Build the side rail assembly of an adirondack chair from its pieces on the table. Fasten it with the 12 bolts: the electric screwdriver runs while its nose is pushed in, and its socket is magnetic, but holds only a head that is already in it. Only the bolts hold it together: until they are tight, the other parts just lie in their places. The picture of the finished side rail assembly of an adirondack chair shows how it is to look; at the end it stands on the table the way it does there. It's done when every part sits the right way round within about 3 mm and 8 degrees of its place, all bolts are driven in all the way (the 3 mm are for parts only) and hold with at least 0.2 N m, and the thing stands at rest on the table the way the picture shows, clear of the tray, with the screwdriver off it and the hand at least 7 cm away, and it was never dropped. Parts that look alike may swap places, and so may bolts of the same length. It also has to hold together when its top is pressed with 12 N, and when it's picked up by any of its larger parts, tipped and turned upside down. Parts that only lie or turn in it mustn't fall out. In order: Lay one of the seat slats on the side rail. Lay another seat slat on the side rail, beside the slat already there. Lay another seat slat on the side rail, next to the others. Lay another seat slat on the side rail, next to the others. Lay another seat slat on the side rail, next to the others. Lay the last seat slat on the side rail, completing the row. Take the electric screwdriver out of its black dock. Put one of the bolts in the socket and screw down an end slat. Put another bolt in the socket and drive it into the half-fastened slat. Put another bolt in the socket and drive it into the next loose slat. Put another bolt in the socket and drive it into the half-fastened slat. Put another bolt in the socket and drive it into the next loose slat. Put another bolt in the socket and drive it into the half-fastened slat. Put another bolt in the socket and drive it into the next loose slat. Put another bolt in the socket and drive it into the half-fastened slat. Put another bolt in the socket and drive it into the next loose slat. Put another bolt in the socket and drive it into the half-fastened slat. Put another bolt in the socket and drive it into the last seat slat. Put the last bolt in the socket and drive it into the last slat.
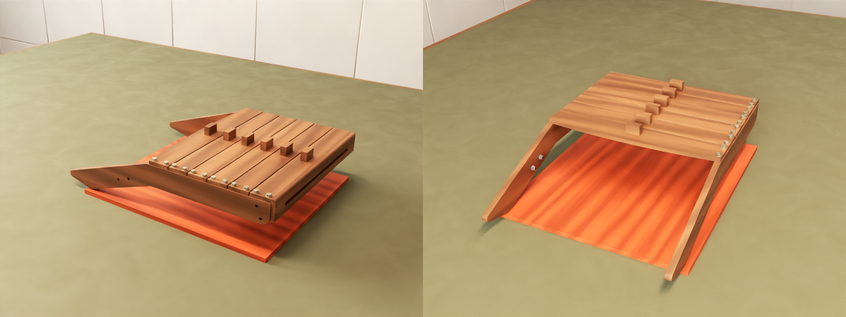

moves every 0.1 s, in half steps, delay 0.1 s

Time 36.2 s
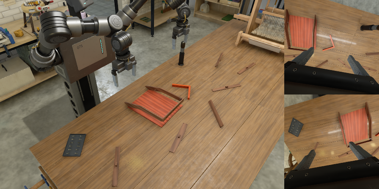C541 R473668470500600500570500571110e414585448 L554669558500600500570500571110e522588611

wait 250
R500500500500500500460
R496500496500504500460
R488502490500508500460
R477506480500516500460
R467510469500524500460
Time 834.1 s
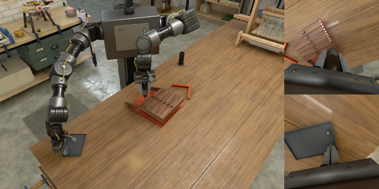C541 R389750418501600500497500400002e390658477 L498699483500600500401500483035e551607505

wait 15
L501496503
L501494503
hold
L500498500
L500502500
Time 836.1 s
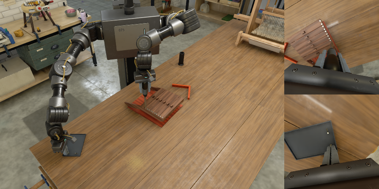C541 R389750418501600500497500400002e390658477 L498699484500600500401500483035e551607505

L500504500
hold
hold
hold
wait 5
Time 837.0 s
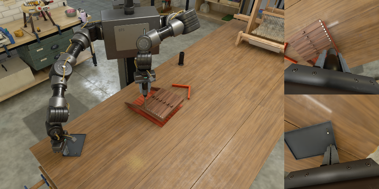C541 R389750418501600500497500400002e390658477 L498699484500600500401500483035e551607505

hold
hold
hold
hold
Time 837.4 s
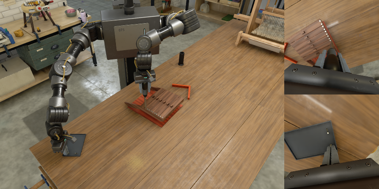C541 R389750418501600500497500400002e390658477 L498699484500600500401500483035e551607505

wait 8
R502496501 L500502500
R502490501 L500506500
R504474502 L500508500
R509458505 L500510500e498502499
R519438508 L500510500
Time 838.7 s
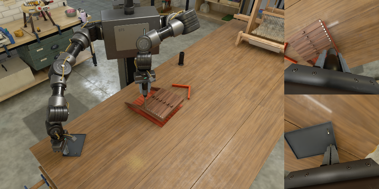C541 R389749419501600500497500400002e389656477 L498700484500600500401500483035e551607504

R532424512503498499500
R548424521506494497500 L502508501
R566432529508490493500 L502508501
R583452540513486489500
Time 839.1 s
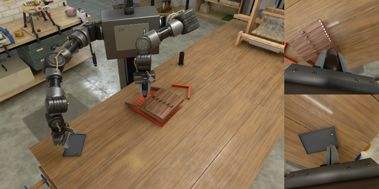C541 R395735421501600501498501400002e385646478 L497700484501600500401501483035e551607504

R596470544516480483500
R605484549519476481500e529478493 L500508500
R611490550519476481500
R613490551518476480500
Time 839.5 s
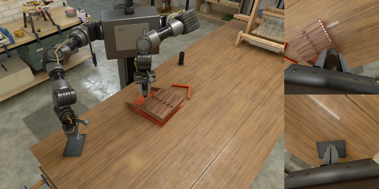C541 R412728429510599510511509401002e387640478 L498700484500600500401500483035e551607505

R616490555517476477500
R612488553518476475500 L502508501
R612488553518476475500
R612490553516478474500
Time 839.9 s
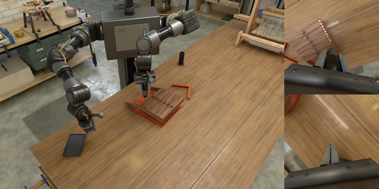C541 R431727438519596522526516405002e393639476 L498701484500600500401500483035e551608505

R612492553513478475500 L502508501
R612490553512478473500
R612488553512478473500 L500508500
R610488554512480473500
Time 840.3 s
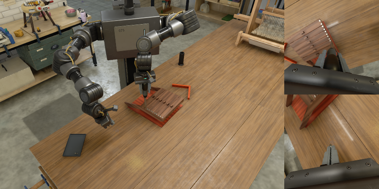C541 R455724449531588536545520413002e400642475 L498701484500600500401500483035e551608505

R611488552512480473500 L500508500
R613488551511480470500 L500510500
R611486550511480470500
R611486550510482469500
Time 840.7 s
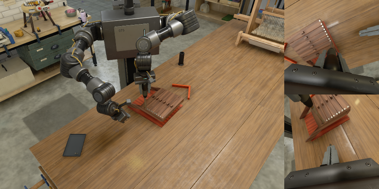C541 R474722458539579546558518421002e409646474 L498701484501600500401501483035e551608505

R611488550510484469500
R610492549507484470500
R603496548506486472500
R587508546506490476500
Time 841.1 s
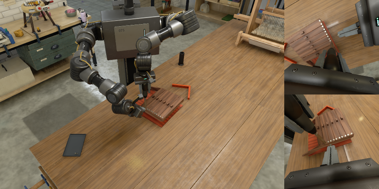C541 R498719469549566558571508430002e419652474 L498701484501600500401501483035e551608504

R572518543505492482500
R551532536504496488500
R536538526
R518540517
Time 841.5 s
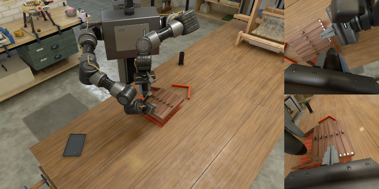C541 R512722478553558563576501435002e428659475 L498701484501600500401500483035e551608504

R509534509
R501526503
R500518500
R498510499
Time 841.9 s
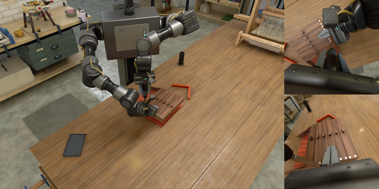C541 R515728480553557563576500435002e430663477 L498701484500600500401500483035e551608504

hold
R500502500 L500504500
R501502498 L500502500
L500498500
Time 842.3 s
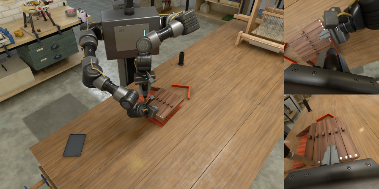C541 R515730480553557563576500435002e430664477 L498701484500600500401500483035e551608504

L502498501
L502498501
hold
L500500500
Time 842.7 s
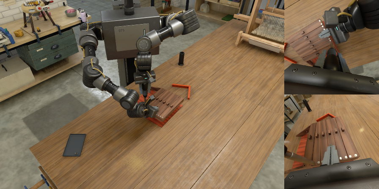C541 R515730480553557563576500435002e430664477 L498701484500600500401500483035e551608505

hold
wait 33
L500496500
L500492500
L500490500
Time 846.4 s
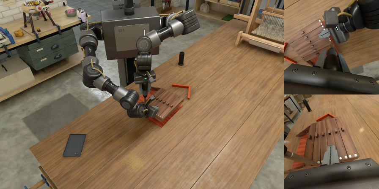C541 R515730480553557563576500435002e430664477 L498701484500600500401500483035e551608505

L500486500
L500484500
R499500502 L500486500
R498496499
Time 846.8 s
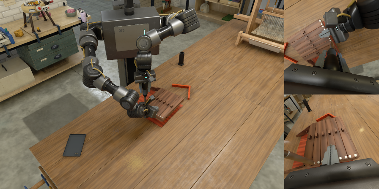C541 R515730480553557563576500435002e430664477 L498699484500600500401500483035e551606505

R495488497
R487480491
R480474487502506496500 L499492502
R472472481505514491500 L500484500
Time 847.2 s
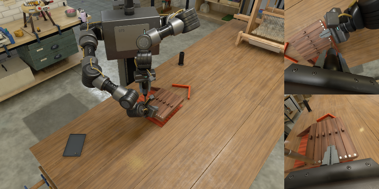C541 R514728479553557563576500435002e429663476 L498698483500600500401500483035e551606506

R467472476508522486500 L498470495
R463474471509530480500 L498454487
R464478470513538475500 L498440478
R465484468517546468500 L499432468e485458519
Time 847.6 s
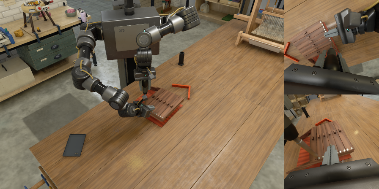C541 R508723475565550557567497426002e414666476 L498693482500600500401500483035e551603507

R469488465519550465500e382606555 L498438456
R470490466520550463500 L497450446
R473490470520546467500 L496468444
R476492473518538471500 L498486449
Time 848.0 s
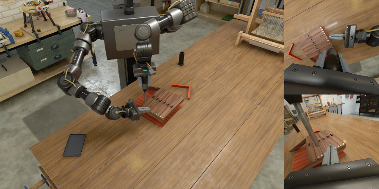C541 R502720468589528537540496408002e392684484 L497682475500600500401500483035e547597510

R482494479512530477500 L499498459
R487496486509520482500 L501504473
R493496492506512489500 L501502485
R496498498503506495500
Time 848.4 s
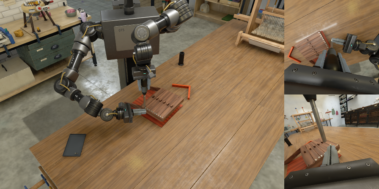C541 R498719464597512521521499402002e382696494 L497680467500600501401500483035e541598509

R500500500
hold
R500500500
hold
